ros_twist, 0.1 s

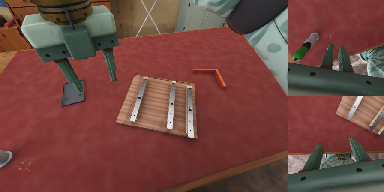R 422 61 1029, 0 0 -100, 30 -95 0, 60. L 399 296 1017, 0 0 -100, -50 -87 0, 13. Base. Head -8 50. Camera 218 -13 1207, 64 -8 -77, -13 -99 0

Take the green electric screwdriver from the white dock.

right_twist: {linear: {x: 0.000, y: 0.000, z: 0.000}, angular: {x: 0.00, y: 0.00, z: 0.00}}
right_gripper: {position: 0.060}
left_twist: {linear: {x: 0.000, y: 0.000, z: 0.000}, angular: {x: 0.00, y: 0.00, z: 0.00}}
left_gripper: {position: 0.013}
cmd_vel: {linear: {x: 0.014, y: 0.148}, angular: {z: 0.20}}
head: {pan: 0.00, tilt: 0.00}
